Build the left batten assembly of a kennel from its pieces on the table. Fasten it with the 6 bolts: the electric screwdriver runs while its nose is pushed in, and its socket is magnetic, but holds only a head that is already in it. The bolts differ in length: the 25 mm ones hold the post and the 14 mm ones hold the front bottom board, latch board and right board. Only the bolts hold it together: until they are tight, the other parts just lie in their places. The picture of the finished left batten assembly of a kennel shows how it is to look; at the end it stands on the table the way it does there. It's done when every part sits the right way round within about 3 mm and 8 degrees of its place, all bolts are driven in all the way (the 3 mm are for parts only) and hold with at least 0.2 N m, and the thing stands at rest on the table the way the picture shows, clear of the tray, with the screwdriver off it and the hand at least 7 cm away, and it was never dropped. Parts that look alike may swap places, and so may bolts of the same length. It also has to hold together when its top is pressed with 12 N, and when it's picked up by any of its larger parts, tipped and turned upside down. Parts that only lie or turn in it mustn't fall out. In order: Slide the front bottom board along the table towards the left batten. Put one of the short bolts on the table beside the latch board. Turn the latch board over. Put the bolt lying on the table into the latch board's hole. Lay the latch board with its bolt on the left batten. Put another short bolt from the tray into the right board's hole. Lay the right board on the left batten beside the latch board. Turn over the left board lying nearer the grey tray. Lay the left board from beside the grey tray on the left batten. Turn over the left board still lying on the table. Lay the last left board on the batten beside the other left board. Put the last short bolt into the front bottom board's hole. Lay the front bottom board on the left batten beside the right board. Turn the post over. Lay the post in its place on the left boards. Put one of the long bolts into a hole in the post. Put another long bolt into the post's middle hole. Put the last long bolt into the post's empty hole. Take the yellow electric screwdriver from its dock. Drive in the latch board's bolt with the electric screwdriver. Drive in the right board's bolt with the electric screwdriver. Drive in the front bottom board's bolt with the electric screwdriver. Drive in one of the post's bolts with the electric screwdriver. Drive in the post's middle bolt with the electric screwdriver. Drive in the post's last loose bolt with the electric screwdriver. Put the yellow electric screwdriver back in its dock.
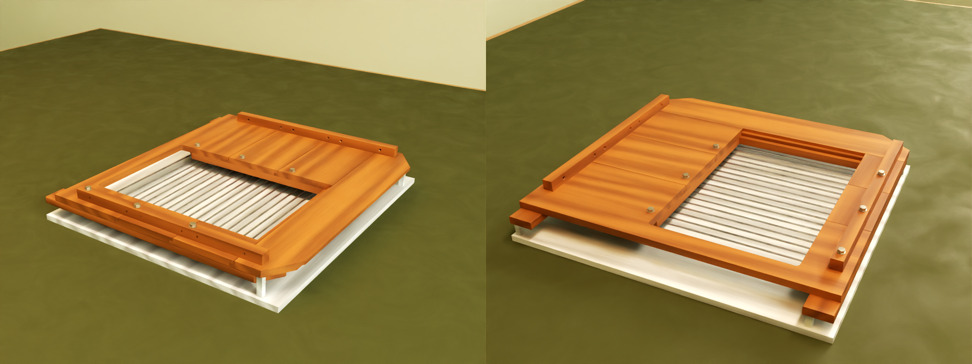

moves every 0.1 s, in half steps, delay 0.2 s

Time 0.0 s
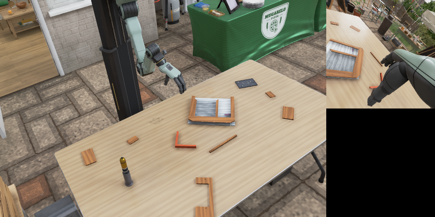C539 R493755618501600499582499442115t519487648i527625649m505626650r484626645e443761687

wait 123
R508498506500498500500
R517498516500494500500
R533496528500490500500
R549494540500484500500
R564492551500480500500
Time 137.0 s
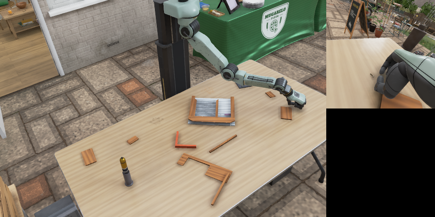C539 R698830638512596525594497465001t522539627i525566628m508552587r487549577e589776675

Rm500500503
hold
Rm500501502r500500501
Rm500500502
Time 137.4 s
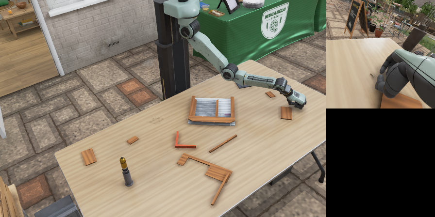C539 R698830638512596525594497465000t523543627i525569629m508552587r487548579e589776675

hold
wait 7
R499500502500504500500
R500502508500508500500
R501506518500512500500
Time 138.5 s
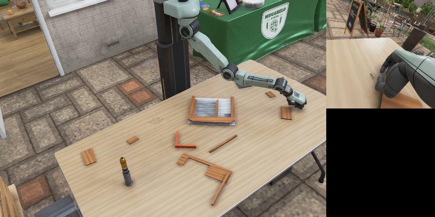C539 R698830638512596525594497465002t522541629i524572630m508552589r487549580e589776675

R501510527500516500500
R503512524500516500500
R502512514500510500500
R502508506500504500500
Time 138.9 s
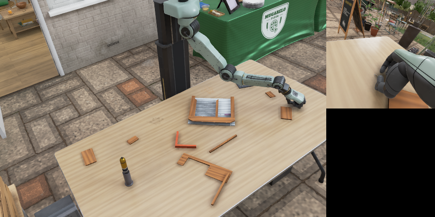C539 R699832642515596524589497455002t522541629i524572630m508552589r487549580e587780680

R498508501500502500500
R500506500
R500502500
hold
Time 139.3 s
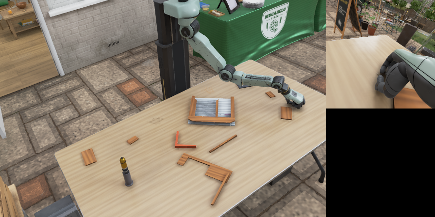C539 R699834643516596523588497452002t522541629i524572630m508552589r487549580e586782682

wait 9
Rt500501500i500499500
Rt500505500i500495500
hold
Rt500504500i500495500
Rt500503500i501495500
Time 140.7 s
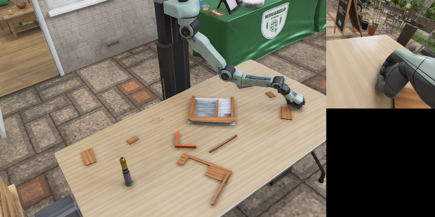C539 R699834643516596523588497452001t522542628i524571630m508552589r487549580e586782682

Rt500503500i501495500
Rt500500499i500499499m500500499r500500499
Rt501501498i500499498m500500497r500500496
Rm500500496
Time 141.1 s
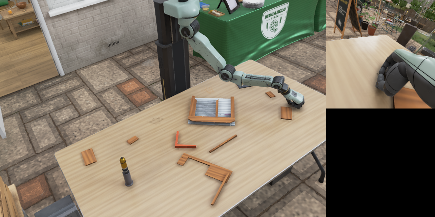C539 R699834643516596523588497452000t522546629i525565631m508552589r487549580e586782682

R500498500t500503499i500497499m500500496r500500496
R500496500m500500496r500500497
R500494500m500500497r500501497
Rm500500497
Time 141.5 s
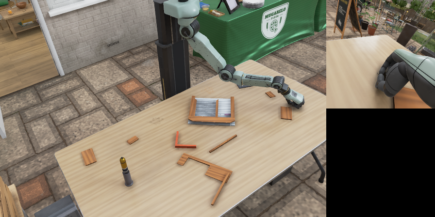C539 R699834643516596523588497452000t523546628i525566630m508552585r487549576e586782682

R500498500r500501498
hold
Rt501503499
hold
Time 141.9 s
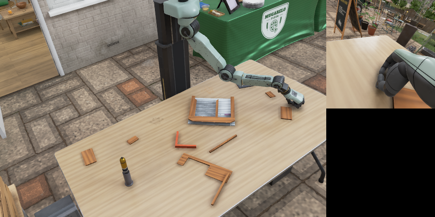C539 R699833643516596523588497452000t522546629i525565631m508552581r487550572e586782682

hold
hold
hold
R498498501
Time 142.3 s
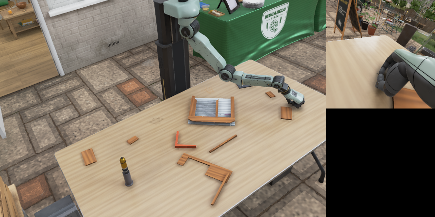C539 R699833643516596523588497452000t522546629i525565631m508552581r487550572e586782682

R498490499498500501500
R495484497495500505500
R492478494487500514500
R486476487479502520500
R481478483473502528500
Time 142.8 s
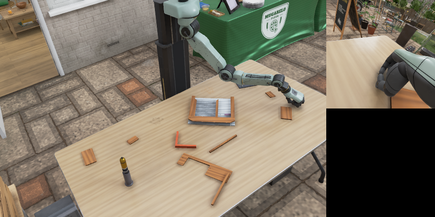C539 R698831643514597522588498452000t522546629i525565631m508552581r487550572e586782682

R476486482468502534500
R476488480467502536500
R476494480467502536500
R478496479467502536500
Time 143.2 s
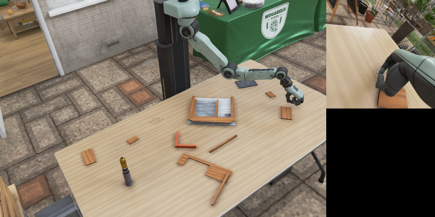C539 R693827638492600499586507450000t522546629i525565631m508552581r487550572e591779684

R476500482468502536500
R481502484473500530500
R487508489479500522500
R492508494489500513500
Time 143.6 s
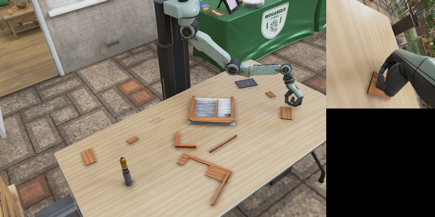C539 R687826633467591477583516446000t522546629i525565631m508552581r487550572e598774688

R497508497
hold
R500500500498500501500
hold
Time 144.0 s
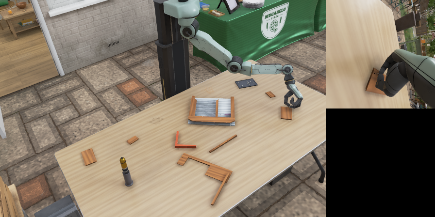C539 R685828631459586471581519445000t522546629i525565631m508552581r487550572e601771689

hold
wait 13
R499502502
R497504505
R496506507
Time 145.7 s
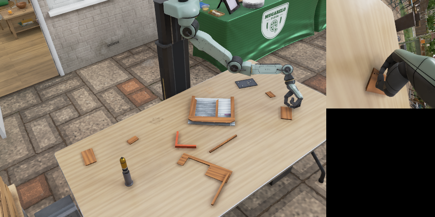C539 R685828631459586470581519445000t522546629i525565631m508552581r487550572e601771689

R497506505
R498506501
R499504498
R501504498
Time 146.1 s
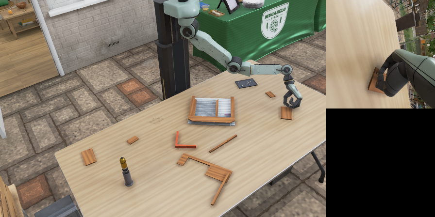C539 R685829632459586470581519445000t522546629i525565631m508552581r487550572e600772690

R501504498
R500504500494498502500
R501502502484494502500
R502500506478492504500
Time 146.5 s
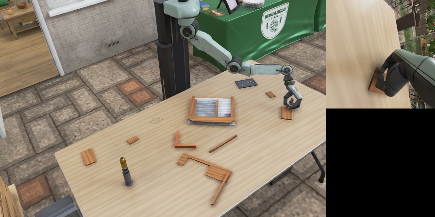C539 R685830632459586470581519445000t522546629i525565631m508552581r487550572e600771690

R502500508474492505500
R502500508471492506500
R500502506471490506500
R500504506473490508500
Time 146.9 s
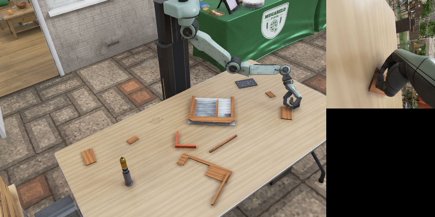C539 R685830632459581458583514446000t522546629i525565631m508552581r487550572e599774694

R502504506475492507500
R502504506475490507500
R500504506475490507500
R501502504479492506500
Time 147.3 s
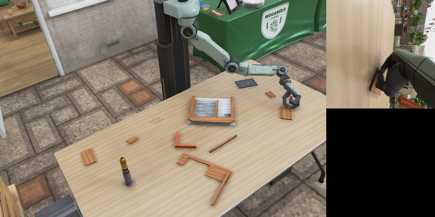C539 R685830633459566437586506450000t522546629i525565631m508552581r487550572e598777699

R501502502488496503500
R500500500494498502500
hold
hold
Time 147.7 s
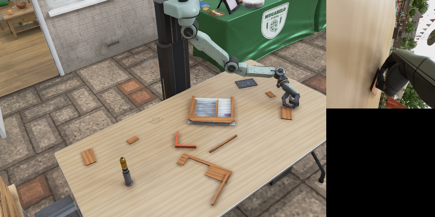C539 R686830634460554426589503455000t523546629i525565631m508552581r487550572e597778702

hold
hold
hold
hold
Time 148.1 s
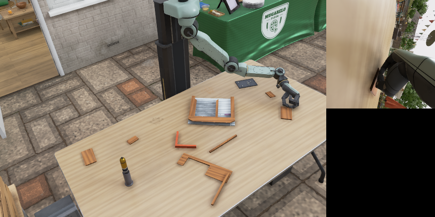C539 R686830634461553425589503455000t523546629i525565631m508552581r487550572e597778702

hold
Rt500503499
hold
hold
hold
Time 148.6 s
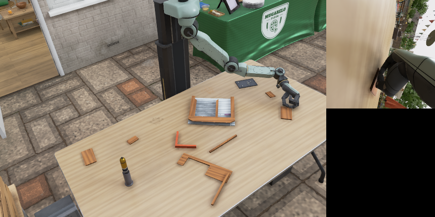C539 R686830634461553425589503455000t522546629i525565631m508552581r487550572e597778702

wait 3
Rt500501499i500499499
Rt500499500i500501500
hold
Rt500499500i500501500
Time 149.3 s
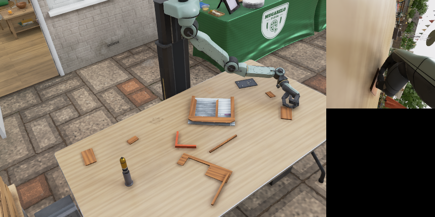C539 R686830634461553425589503455000t522546629i525565631m508552581r487550572e597778702

Rt500498500i500502500
Rt500497500i499503500
Rt500495500i499506500m500500503r500499504
Rt500497500m500500506r500499506
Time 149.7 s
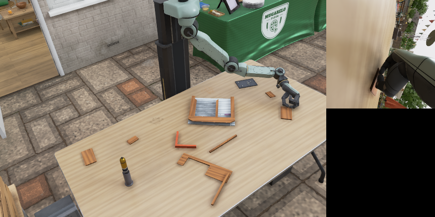C539 R686830634461553425589503455000t522545629i525567631m508552581r487550572e597778702

Rm500500506r500499506
hold
Ri500499500m500500503r500500502
R500500500r500500501
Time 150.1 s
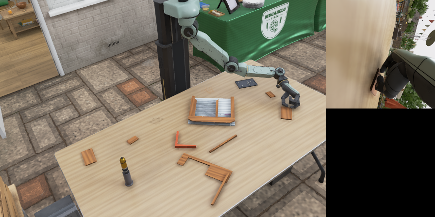C539 R686830634461553425589503455003t522541629i524573631m508552587r487549578e597778702

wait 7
R501498502
R503492503
R503486503
R501478504504500499500
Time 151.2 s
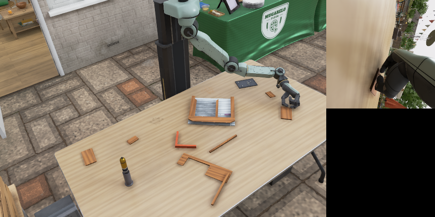C539 R686830634461553425589503455002t522540629i524572631m508552589r487549579e597778702

R500472500507498496500
R495466491514498492500
R486464479524498489500
R483462469533496483500
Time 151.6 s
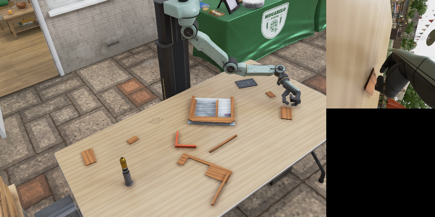C539 R686825634463557427590503456002t522540629i524572631m508552589r487549579e596780702

R479466460540494480500
R474466453544492479500
R474468451545492477500
R474472451548492478500
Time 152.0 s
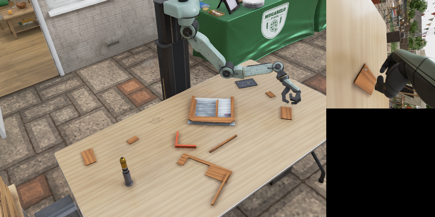C539 R683817628474579444592502460002t522540629i524572631m508552589r487549579e589784696

R471476450548492480500
R473478449548492480500
R477482455545494481500
R480488464537496485500
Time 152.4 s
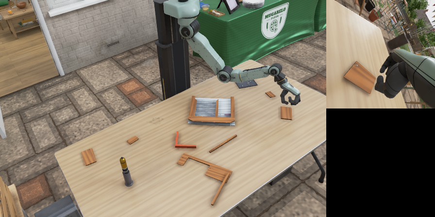C539 R677812618491596474594501467002t522540629i524572631m508552589r487549579e583784682

R487494475526496491500
R492498486515498496500
R498498492508500498500
R499500498
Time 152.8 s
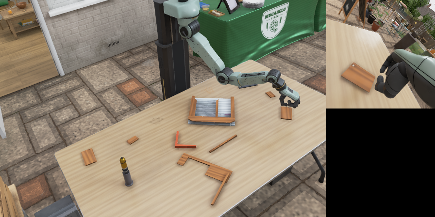C539 R674809612500600498596499471002t522540629i524572631m508552589r487549579e581780670

hold
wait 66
Rt500497504i500503503m500500504r500500501
Rt500485514i498519516m499505523r500498514
Rt501465519i500539519m497530549r498509542
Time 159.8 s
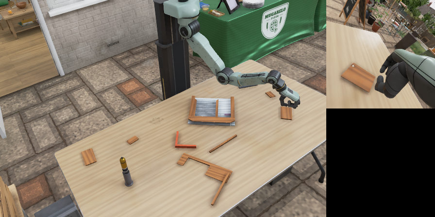C539 R674809611501600500596499471002t522540629i524572631m508552589r487549579e581779668

Rt500459514i502544511m497558551r497550562
Rt499468505i505528502m499565532r496568548
Rt498481499m500536510r498558520
Rt498491498i502505499m500518500r501526502
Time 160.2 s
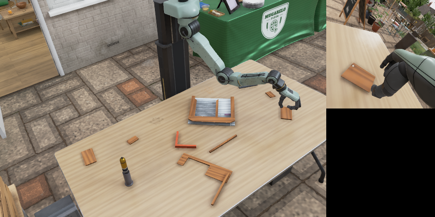C539 R674809611501600500596499471051t523515647i523603650m505568630r486551612e581779668

Rt498495499m500508500r501515498
Rr501510498
hold
hold
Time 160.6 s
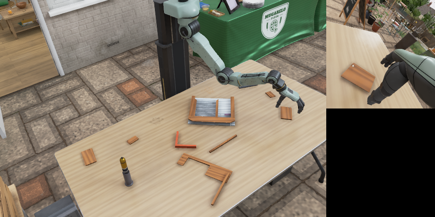C539 R674809611501600500596499471115t520488648i527624649m505623650r484619647e581779668

hold
R501502504t500502501i500495501m500498500r500497500
R504510513t500504501i500492501m500495500r500494500
R508524527t500507501i500491501m500493500r500492500
R514542542t500509501i500492500m500492500r500491500
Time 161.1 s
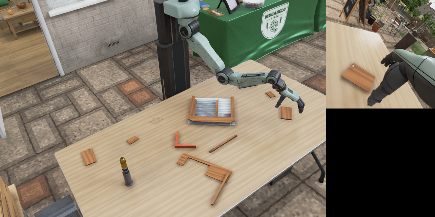C539 R674809611501600500596499471115t519487648i527625649m505626650r484626645e581779668

R515552548t500510501i500491500m500491500r500491500
R513550540t500507500i500490500m500490500r500490500
R507542525t500505499i500490500m500489500r500490500
R503534512t500503499i500490500m500489500r500489500
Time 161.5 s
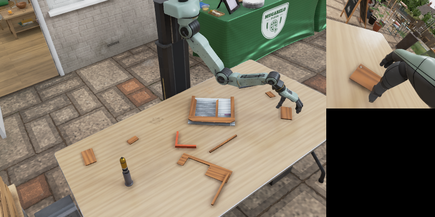C539 R676818620501600500596500471096t519498650i527611650m505615650r484614645e580783674

R501528502t500506500i500490500m500489500r500489500
R500520500t500509500i500496500m500494500r500495500
R500514500499500498500t500509500i500497500m500495500r500495500
Rt500508500m500496500
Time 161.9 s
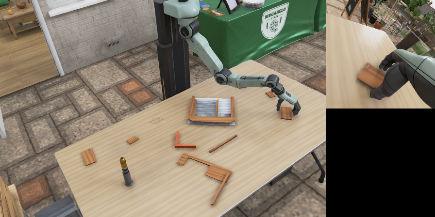C539 R677826623500600500596500471076t519504649i527598650m505601650r484600645e579785677

Rt500498500m500499500
Rt500503499i500494499m500497499r500497500
Rt501510499i500491499m500495499
R500502500t501514499i500490499m500494499r500493500
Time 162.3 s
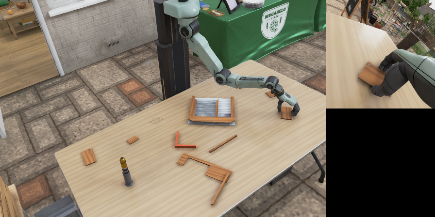C539 R678828623501600500596499471063t519513649i527595650m505596650r484595645e578786677

Rt501511499i500491499m500494500r500495500
Rt500511499i500492499m500493500
Rt500510499i500491499r500493500
Rt500511498i500491499
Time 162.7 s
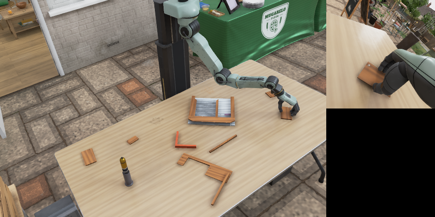C539 R678827623502600500596499471047t520523648i527587649m505591649r484589645e578786677

Rt501512498i500490499m500494499
Rt501513497i500490498m500493498
Rt501515497
Rt501516497i500489497
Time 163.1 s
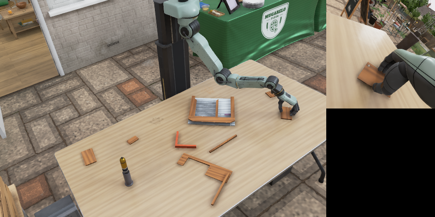C539 R678827623502600500596498471046t520522649i527586650m505590650r484583645e578786677

hold
hold
hold
hold
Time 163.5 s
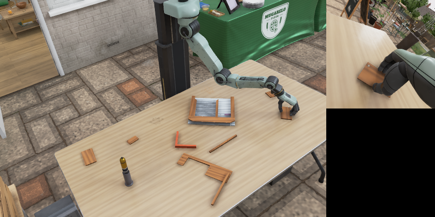C539 R678827623502600500596498471047t520522648i527586650m505589650r484582645e578786677

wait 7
R498504501
R498500501
R498492501
R498476501
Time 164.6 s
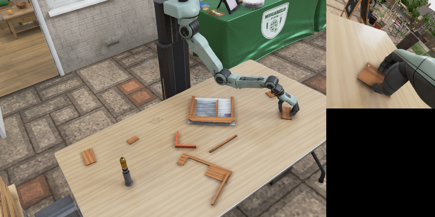C539 R678827623502600500596498471047t520522648i527585650m505589650r484582645e578786677

R500460500
R500448500
R500448500
R500460500
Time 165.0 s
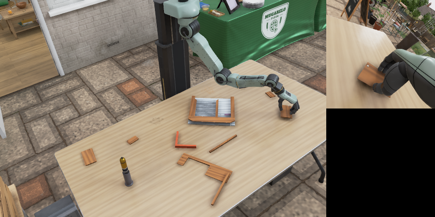C539 R677823623501600500596499470047t520522648i527585650m505589650r484582645e578785677

R500476500
R500490500
hold
hold
